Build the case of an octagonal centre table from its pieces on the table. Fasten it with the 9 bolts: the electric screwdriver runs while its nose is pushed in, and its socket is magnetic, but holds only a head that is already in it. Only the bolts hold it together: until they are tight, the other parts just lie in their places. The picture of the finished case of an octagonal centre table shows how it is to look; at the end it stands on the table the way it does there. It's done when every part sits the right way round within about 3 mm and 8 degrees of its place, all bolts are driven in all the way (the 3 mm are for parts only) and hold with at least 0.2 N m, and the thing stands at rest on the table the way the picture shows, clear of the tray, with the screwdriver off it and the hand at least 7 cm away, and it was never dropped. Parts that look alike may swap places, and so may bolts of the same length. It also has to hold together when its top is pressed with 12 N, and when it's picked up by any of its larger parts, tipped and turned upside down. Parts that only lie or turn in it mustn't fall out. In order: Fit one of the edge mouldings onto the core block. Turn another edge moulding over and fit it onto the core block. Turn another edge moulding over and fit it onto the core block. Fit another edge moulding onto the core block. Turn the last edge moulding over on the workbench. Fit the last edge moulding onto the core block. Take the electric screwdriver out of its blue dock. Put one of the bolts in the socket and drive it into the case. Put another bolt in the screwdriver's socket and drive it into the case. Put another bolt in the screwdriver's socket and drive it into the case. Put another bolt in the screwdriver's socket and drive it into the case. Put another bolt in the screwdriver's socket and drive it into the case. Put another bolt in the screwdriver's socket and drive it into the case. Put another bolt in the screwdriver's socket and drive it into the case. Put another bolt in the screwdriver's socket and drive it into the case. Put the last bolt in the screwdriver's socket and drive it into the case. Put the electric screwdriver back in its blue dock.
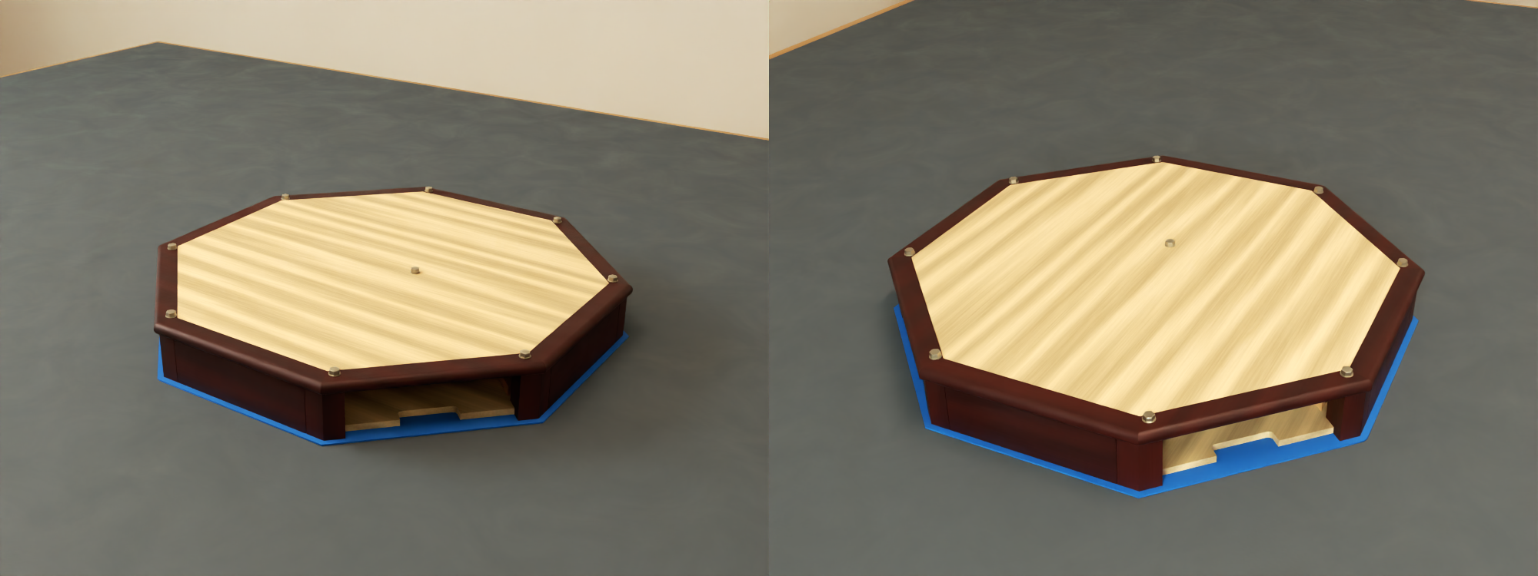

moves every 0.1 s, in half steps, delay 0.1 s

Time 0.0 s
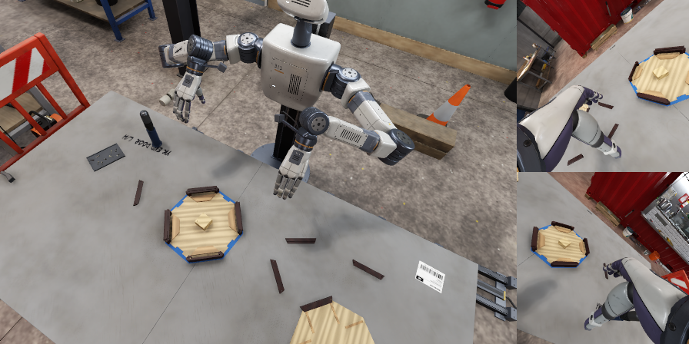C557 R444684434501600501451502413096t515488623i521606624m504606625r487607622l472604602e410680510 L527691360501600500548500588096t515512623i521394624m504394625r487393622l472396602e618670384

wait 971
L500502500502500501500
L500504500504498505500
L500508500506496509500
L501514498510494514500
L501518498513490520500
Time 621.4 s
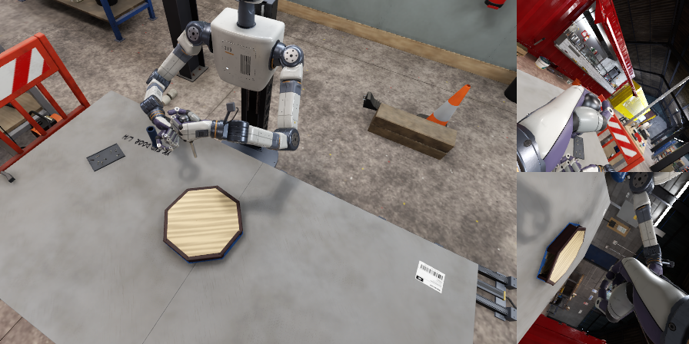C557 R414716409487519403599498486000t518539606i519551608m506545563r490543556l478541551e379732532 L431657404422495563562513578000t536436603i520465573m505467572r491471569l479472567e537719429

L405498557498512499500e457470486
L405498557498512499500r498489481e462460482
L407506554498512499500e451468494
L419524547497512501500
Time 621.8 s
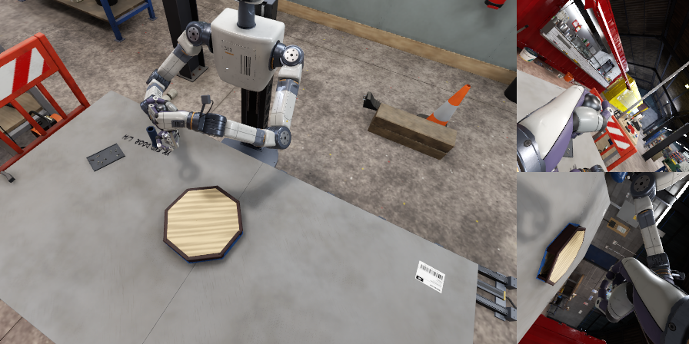C557 R414716409487519403599498486000t518539606i519551608m506545563r490543556l478541551e379732532 L412657416428495569568514572000t536436603i519465573m505467572r491471569l479472567e527714428

L439540539497510501500
L463544524498508499500
L482536512
L495520504
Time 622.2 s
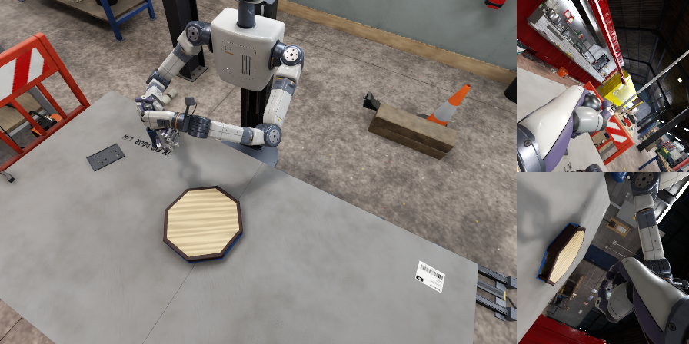C557 R414716409487519403599497486000t518539606i519551608m506545563r490543556l478541551e379732532 L401664423433495574573515567000t536436603i519465573m505467572r491471569l479472567e517715431

hold
hold
hold
Lt498490494
Lr499489480
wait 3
Ll499487479
hold
hold
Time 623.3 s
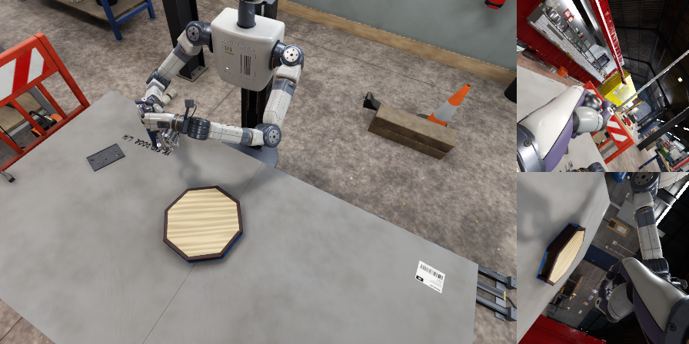C557 R414716409487519403599498486000t518539606i519551608m506545563r490543556l478541551e379732532 L401666423433495574573514567000t536436603i519465573m506467572r491471569l479472567e517717432

hold
hold
hold
hold
Li502492482
hold
hold
Ll498488479
hold
Lm500489482r499489481
hold
hold
hold
hold
hold
hold
hold
hold
Lt498490493
Li501492481
Ll499487478
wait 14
Lt497490494
Ll498487479
hold
hold
hold
hold
hold
hold
hold
Rt499504498 Lt498490494
Li502492482
hold
Lm499489481
hold
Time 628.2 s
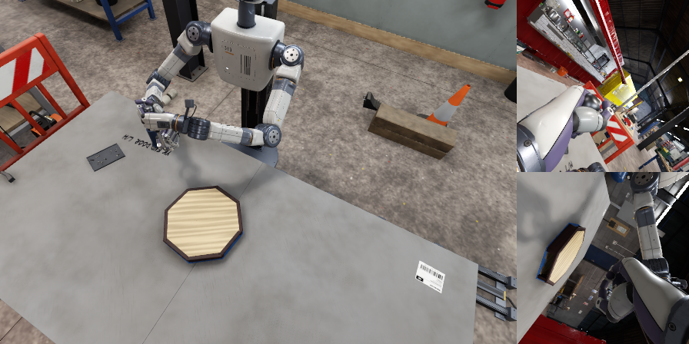C557 R414716409487519403599498486000t518539606i519551608m506545563r490543556l478541551e379732532 L401666423433495574573514567000t536436603i520465573m506467572r491471569l479472567e517717432

hold
R501496503501502498500
R501492503501504498500
R502492501500506500500
R500494500500506500500
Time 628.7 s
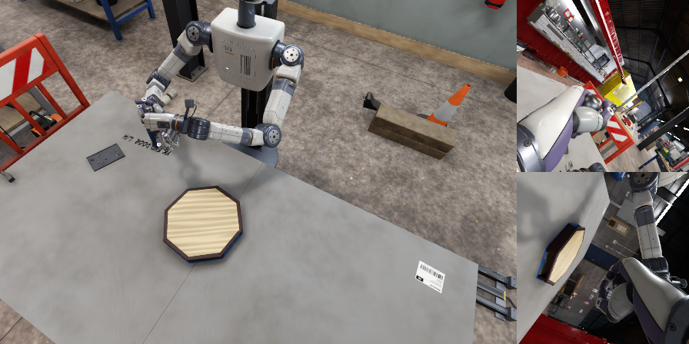C557 R414716409486520403599497485000t518539606i519551608m506545563r490543556l478541551e379732532 L401666423433495574573514567000t536436603i520465573m505467572r491471569l479472567e517717432

R501498498
R501498498500502500500
hold
R502498501 Lm500489482
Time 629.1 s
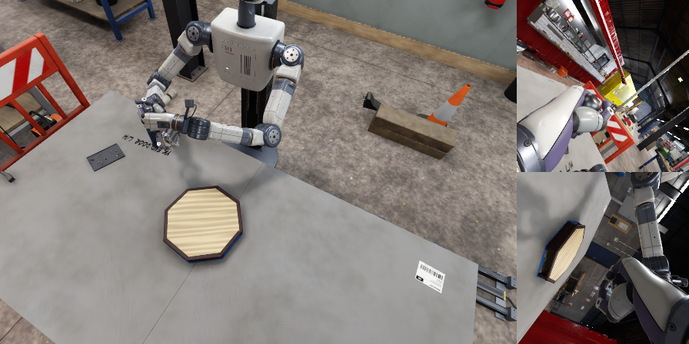C557 R414715409483520404598497482000t518539606i519551608m506545563r490543556l478541551e379732532 L401666423433495574573514567000t536436603i520465573m505467572r491471569l479472567e517717432

R502498504
R499500504 Lr498489480
R498500503t501504498
R497498501 L500498500499500502500
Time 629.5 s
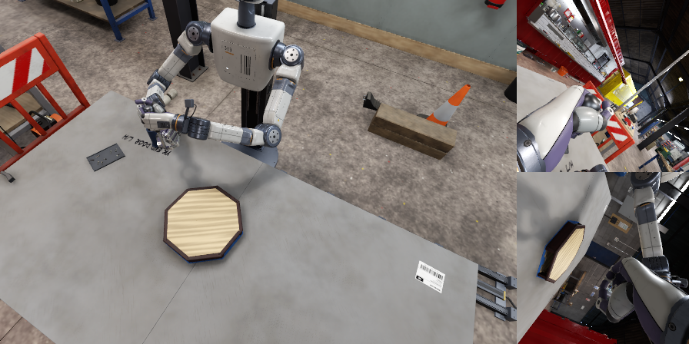C557 R414715409483520404598497482000t517539606i519551608m506545563r490543556l478541551e379732532 L401666423433495574573514567000t536436603i520465573m505467572r491471569l479472567e517717432

R497498498500498500500
R498498496500494500500
R502498497500490500500 Li501492481
R504498498500490500500
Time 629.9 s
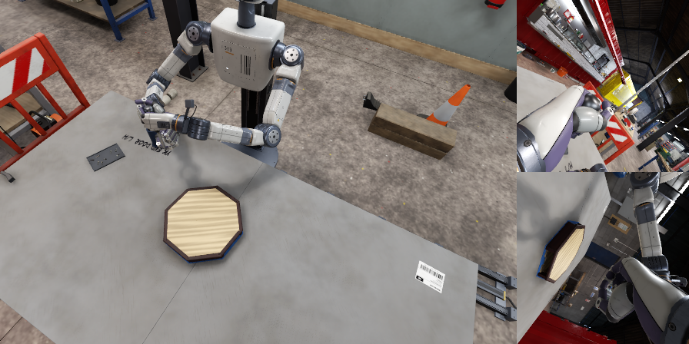C557 R413715409484520403599497483000t518539606i519551608m506545563r490543556l478541551e379732532 L401666423433495574573515567000t536436603i520465573m505467572r491471569l479472567e517717432

R504498501500490500500i501496498 Lr499489480
R504498505
R503500507500502500500
R501500506500510500500
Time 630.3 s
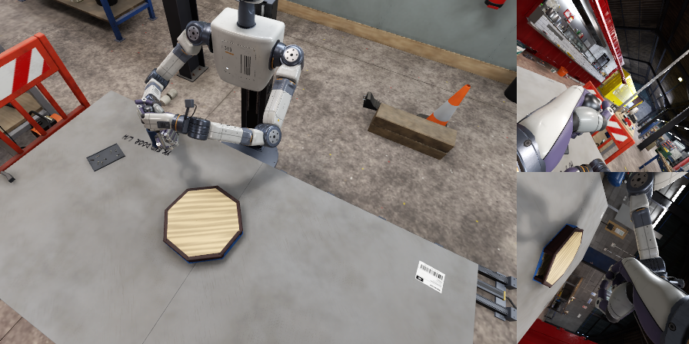C557 R414714409490520402599497489000t518538606i520551608m506545563r490543556l478541551e377730531 L401666423433495574573515567000t536436603i519465573m505467572r491471569l479472567e517717432

R498500503500516500500t500505497
R496498499500518500500
R498498496500518500500
R502498494500516500500
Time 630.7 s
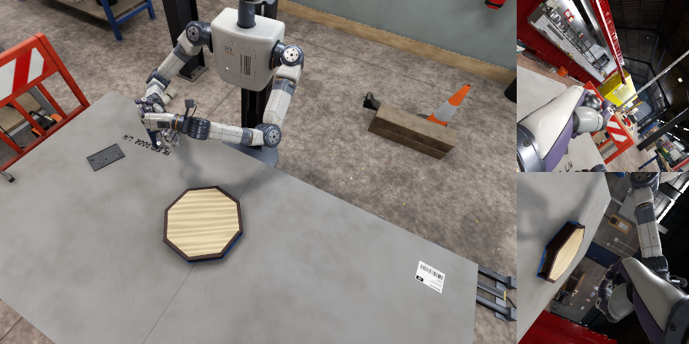C557 R413714409481520404598497481000t518539606i520551608m506545563r490543556l478541551e379732532 L401666423433495574573515567000t536436603i519465573m505467572r491471569l479472567e517717432

hold
R503498499500500500500 Lm500489481
R503498502499490502500
R501498503499486502500
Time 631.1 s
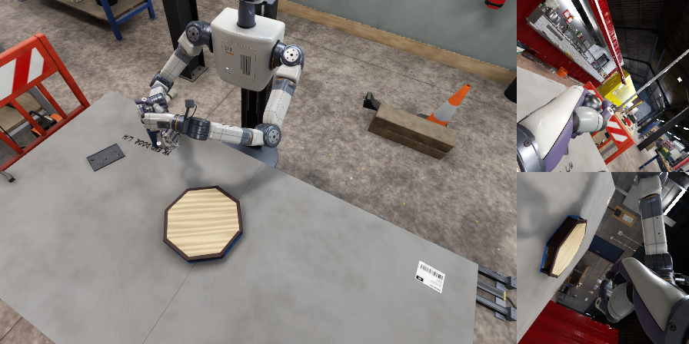C557 R414714409475520405597497474000t518539606i520551608m506545563r490543556l478541551e382734531 L401666423433495574573515567000t536436603i519465573m505467572r491471569l479472567e517717432

R499500502500488500500i500497498e473476504 Lr499489481l498487478
R499504502
R502504501
R502502501
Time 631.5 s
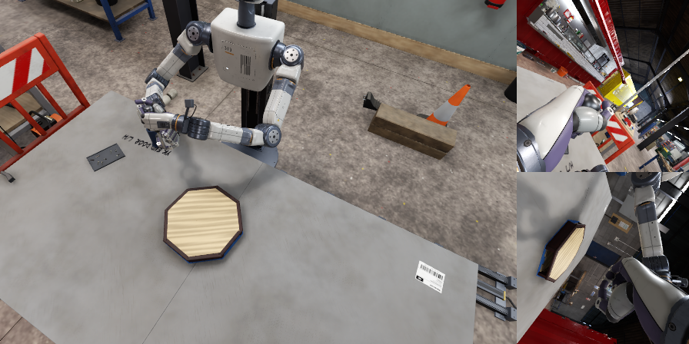C557 R414715409482520404598497481000t518539606i520551608m506545563r490543556l478541551e377730532 L401666423433495574573515567000t536436603i519465573m505467572r491471569l479472567e517717432

hold
hold
hold
Li502492482l499487478
hold
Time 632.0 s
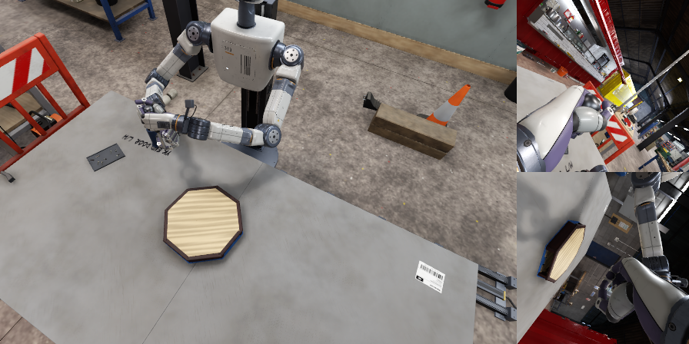C557 R414715409482520404598497481000t518539606i519551608m506545563r490543556l478541551e377730532 L401666423433495574573515567000t536436603i520465573m506467572r491471569l479472567e517717432

hold
hold
hold
hold
hold
Lm500489482
hold
hold
hold
Ll498487479
hold
hold
hold
Rt501505497
Lt498490494
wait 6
Lt498490493
hold
hold
hold
Ri500497499
Li501492481
hold
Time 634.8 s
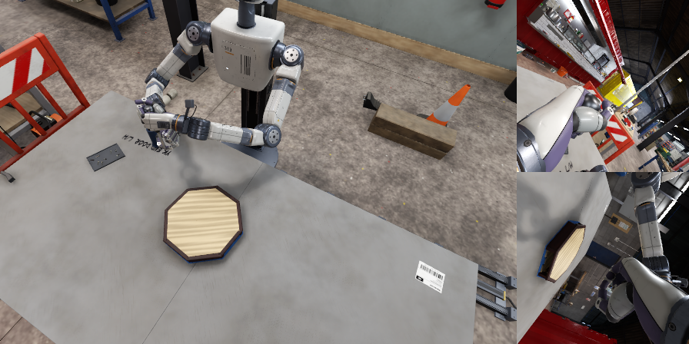C557 R414715409482520404598497481000t518539606i519551608m506545563r490543556l478541551e377730532 L401666423433495574573515567000t537436602i520465573m506467572r491471569l479472567e517717432

hold
hold
hold
hold
Lt497490494
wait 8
Ll499487478
hold
Rt501505496
hold
hold
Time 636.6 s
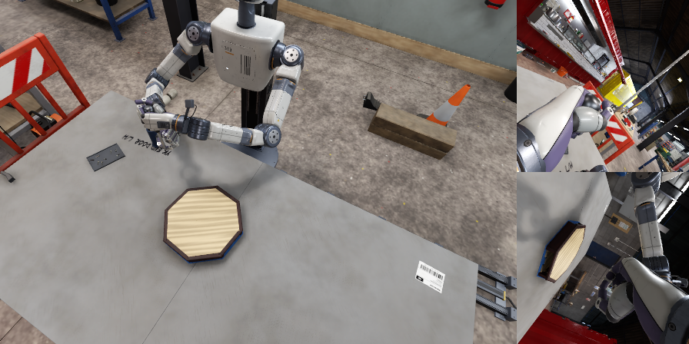C557 R414715409482520404598497481000t518538606i519551608m506545563r490543556l478541551e377730532 L401666423433495574573515567000t536436603i519465572m506467572r491471569l479472567e517717432

hold
hold
hold
Li502492482
Ll498487479
hold
Ll499487479
hold
Ll498487479
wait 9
Ll499487479
hold
Lm499489481
hold
hold
Li501492482
Ri501498499
hold
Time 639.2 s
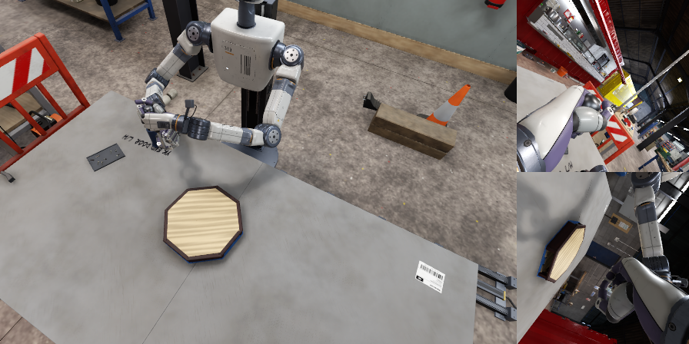C557 R414715409482520404598497481000t518538606i519550608m506545563r490543556l478541551e377730532 L401666423433495574573515567000t536436603i519465573m505467572r491471569l479472567e517717432

Ri500498499
hold
hold
Lm500489482l498488479
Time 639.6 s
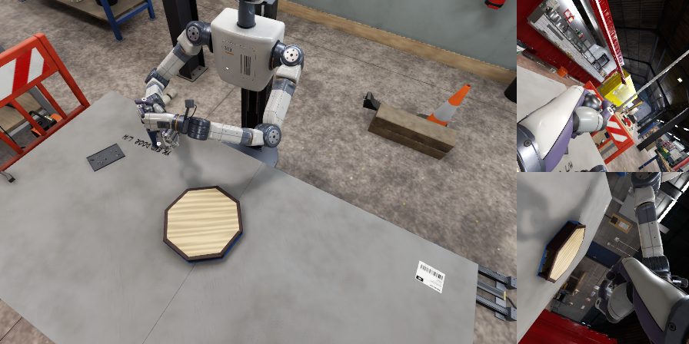C557 R414715409482520404598497481000t518538606i519551608m506545563r490543556l478541551e377730532 L401666423433495574573515567000t536436603i519465573m505467572r491471569l479472567e517717432

hold
hold
hold
hold
hold
hold
Ll499487479
hold
Lr498489481
hold
hold
Li502492481
hold
hold
Lt498490494
hold
hold
Lm500489482r499489481
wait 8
Ll498488479
hold
hold
hold
hold
hold
hold
Ll499487479
hold
hold
Rt500506496
hold
hold
R500502500t500504498i500499500
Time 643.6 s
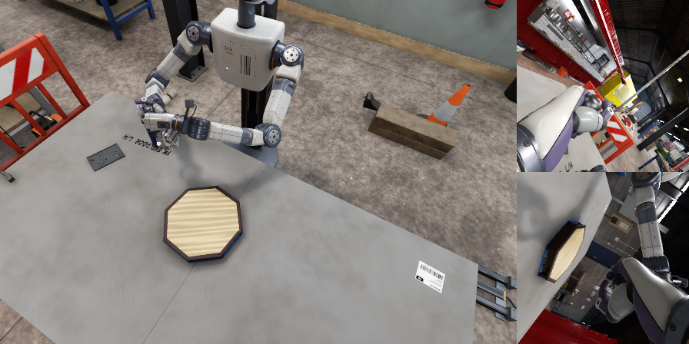C557 R414715409482520404598497481000t518538606i519551608m506545563r490543556l478541551e377730532 L401666423433495574573515567000t536436603i520465572m505467572r491471569l479472567e517717432

Rt500501500
Rt500498500i500501500
Rt501496500i500504500
Rt501493500i499509500m500500501r500500501l500500501 Li501492482
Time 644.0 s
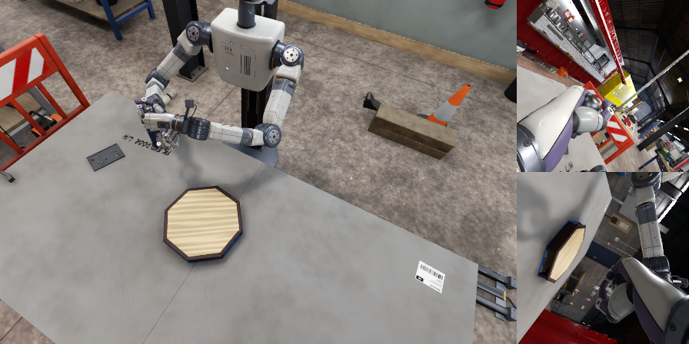C557 R414715409482520404598497481000t517538606i519551608m506545563r490543556l478541551e377731532 L401666423433495574573515567000t536436603i520465572m505467572r491471569l479472567e517717432

Rt500494501i499510500m500499505r500498504
Rt500498500m500498507r500499503l500498505
Rt499500500m500499507r500498506l500499503
R500498507m500500506l501497504
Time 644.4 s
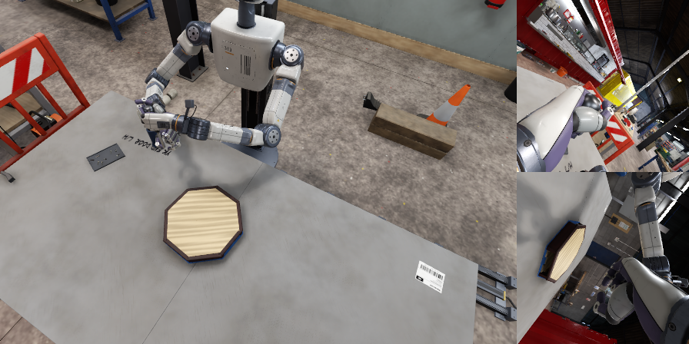C557 R414715409482520404598497481006t518532607i518561608m506543567r490541559l478541553e377731532 L401666423433495574573515567000t536436603i519465573m505467572r491471569l479472567e516717432

R502494525r500500504l501498503
R499494542506500499500m500500503r500500502
R481498543519500496500r500500502 Ll498488479
R465506532533500493500r500500502l500501501 L502500497
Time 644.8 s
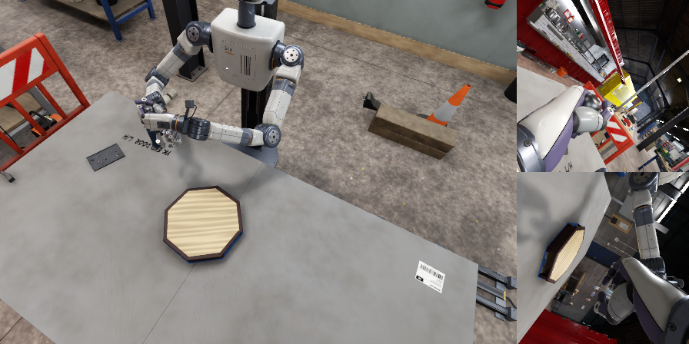C557 R414715413482521404598497481005t517532606i518562608m506543573r490541564l479538558e376730535 L401666423433494574573515567000t536436603i519465573m505467572r491471569l479472567e516717432

R454510515540500493500 L510506478498496499500r499489481
R450514503542502491500i500499500r500500501l500501501 L521514457498492499500
R451516499540508490500 L535524432498488499500
R452516500538512489500l500500501 L542530418498486499500e533506493
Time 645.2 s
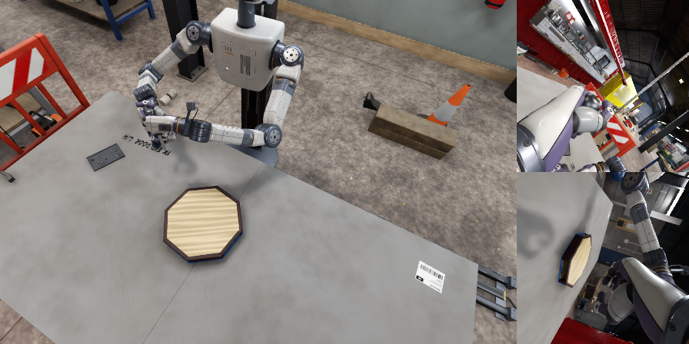C557 R406717417484544412598497480005t517532606i518562608m507543574r490541566l479539559e370722536 L403667419431495573571515569000t536436603i519465573m505467572r491471569l479472567e518718432

R457516500537516491500 L544534407498484499500
R458514499535520490500 L545534403498482499500i502492482l499487479
R461514498534524489500 L542532403498482499500
R461514498531526489500 L544530404498482499500
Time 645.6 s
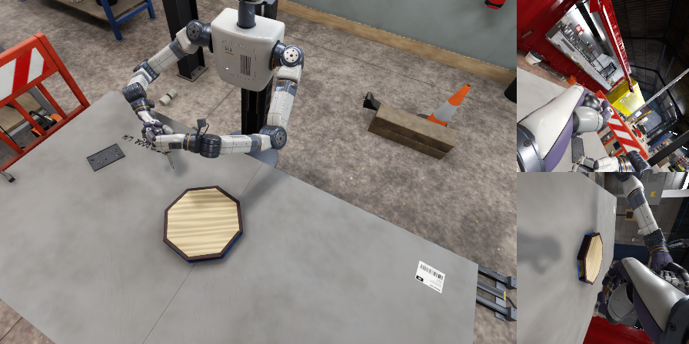C557 R397721418479566428595497470005t517532606i518561608m507543574r490540566l479539560e367718531 L411673401424495565564515576000t536436603i519465573m505467572r491471569l479472567e523719431

R462514499529526488500 L543530406498482499500t497490493
R463512498528528487500t500501500 L544534404498482499500
R463512498526528486500 L543538406500482500500
R463512498524530485500 L541542408501482498500
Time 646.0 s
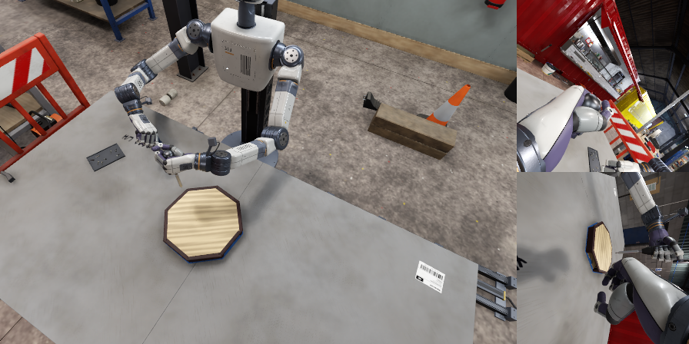C557 R389725418474581448588497452005t517532606i518561608m507543574r490540566l479539560e366715527 L419680381417495555554516583000t536436602i520465572m505467572r491471569l479472567e525719431

R463512498524530485500 L540552414499482497500
R463510498524530482500 L539558423498482499500
R464512500522530481500 L533566435498484499500
R466514501519530482500 L525562452500486500500
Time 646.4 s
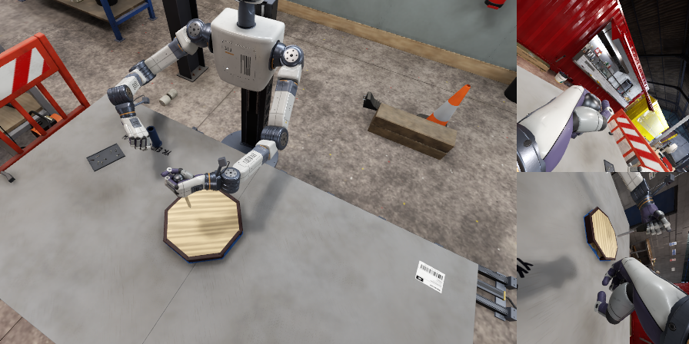C557 R381727418475591467576497435004t517533606i518561608m507543574r490540566l479539560e366713523 L427690363411495545544516589000t536436602i520465572m505467572r491471569l479472567e525718430

R466514501519530482500 L516550472t498491495
R464512500518532480500 L508536488499496497500
R461514501518532480500
R461516501515532481500 L500504500
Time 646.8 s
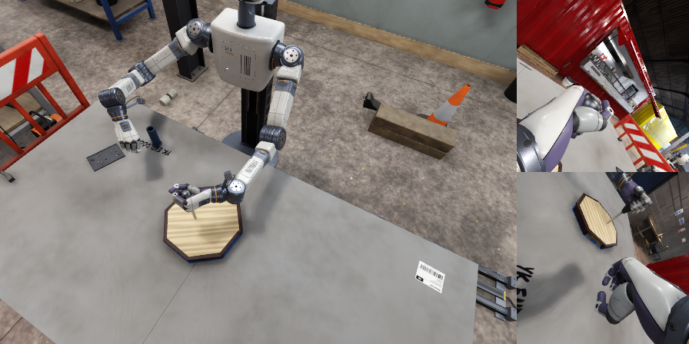C557 R375730419483597485560498420004t517533606i518561608m507543574r490540566l479539560e366712520 L430701356408495539538516591000t536436603i520465572m505467572r491471569l479472567e523718431

R461516501513532480500
R461516501510534481500
R460514503510534481500
R457514503508536481500
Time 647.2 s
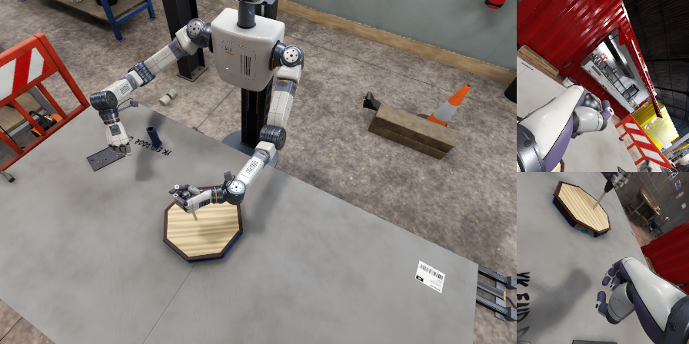C557 R367734419495600497540499409004t517533606i518561608m507543574r490540566l479539560e367711519 L430702356408495539538515591000t536436603i520465572m505467572r491471569l479472567e523718431

R457514503508536481500 Ll498488479
R458516501507536483500
R457516500504538483500
R456518502502540487500
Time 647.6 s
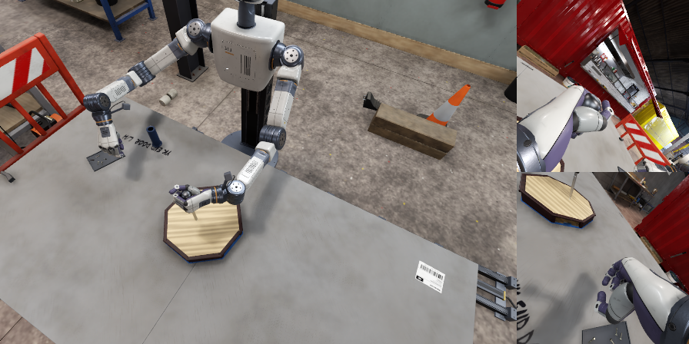C557 R359737420508600502517500402004t517533606i518561608m507543574r490540566l479539560e367712519 L430702356408496539538515591000t536436603i520465572m505467572r491471569l479472567e523718431

R455518504502540489500
R455520504502540494500 Lt497490494
R455518504501540496500
R453518505500542500500
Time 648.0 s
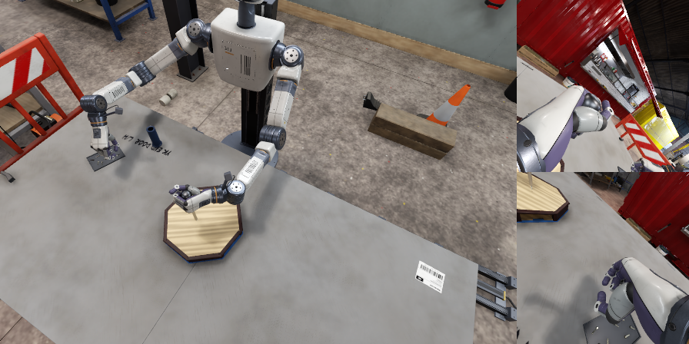C557 R351741420517599500490502401004t517533606i518561608m507543574r490540566l479539560e367713521 L430702356408496539538515591000t536436603i520465572m505467572r491471569l479472567e523718431

R456518505500542500500 Ll499487479
R459522504500542500500
R460526503500542500500
R462528504501540503500
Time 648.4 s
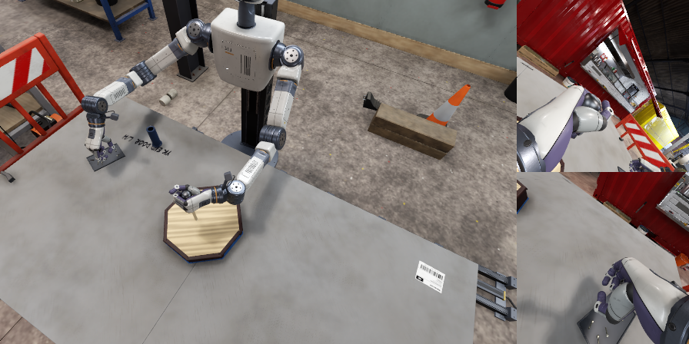C557 R342744421517598495462502408004t517533606i518561608m507543574r490540566l479539560e367714523 L430702356408496539538515591000t536436603i520465572m505467572r491471569l479472567e523718431

R465532506501540503500
R465532506500542500500
R468532505500542500500 Li501492482
R466534504500542500500
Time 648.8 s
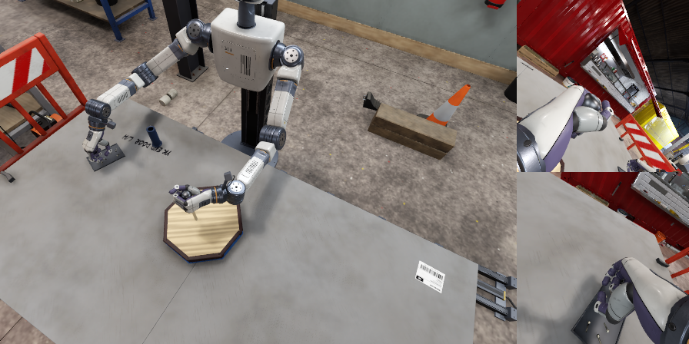C557 R335751421515598491438502422004t517533606i518561608m507543574r490540566l479539560e368716523 L430702356408496539538515591000t536436603i520465572m505467572r491471569l479472567e523718431

R469538504499538502500
R472542503499534502500
R483544501500522500500
R493540500502512501500
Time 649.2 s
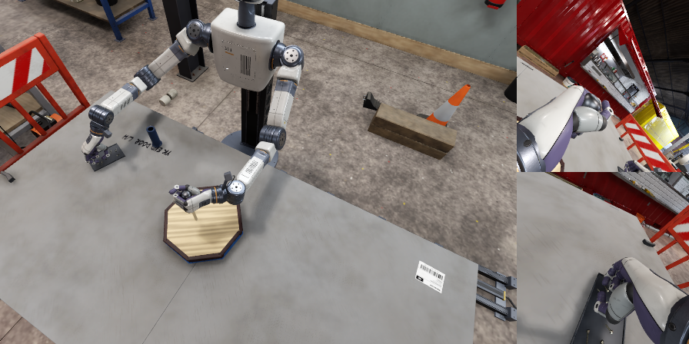C557 R328758422512598487419502441004t517533606i518561608m507543574r490540566l479539560e371719521 L430702356408496539538515591000t536436603i519465572m505467572r491471569l479472567e523718431

R497524501 Lt498490493
hold
hold
hold
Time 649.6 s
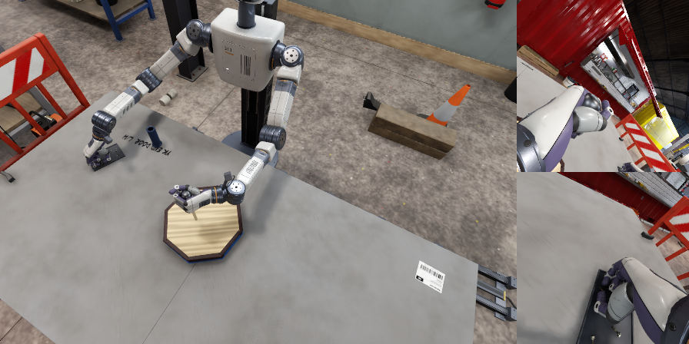C557 R327763422511599487416502445004t517533606i518561608m507543574r490540566l479539560e372721520 L430702356408496539538515591000t536436602i519465572m505467572r491471569l479472567e523718431

Ll498488479
hold
hold
hold
Lt498491494
Li502492482
Ll499487479
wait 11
Lt497491495
